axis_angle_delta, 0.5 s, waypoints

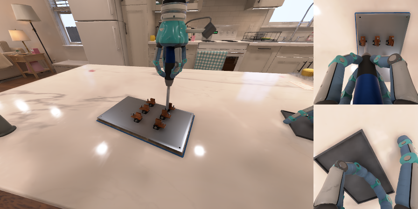R 459 -501 9, 0 0 -100, -99 17 0, 0, tips 0 -5 110, 76 0 121, 0 5 110, -77 0 121. L 493 -6 162, -1 -1 -100, -91 -40 2, 23, tips 0 20 121, 17 0 121, 0 -17 121, -20 0 122. Base. Camera 165 7 262, 83 7 -56, 8 -100 0

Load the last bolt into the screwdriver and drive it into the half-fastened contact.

right position: 0.0 0.0 -0.1; thumb: 0.0 0.3 -0.2; index: -0.1 0.0 0.0; middle: 0.0 -0.6 -0.4; ring: 0.1 0.0 0.0
left position: -0.3 0.0 0.0; rotation: 0.08 -0.99 0.07 0.1; gripper: 0.9; thumb: 0.0 -2.6 -1.7; index: -4.0 -0.3 -3.6; middle: 0.2 4.0 -3.5; ring: 3.8 -0.3 -3.1
base: 0.0 0.0 0.0
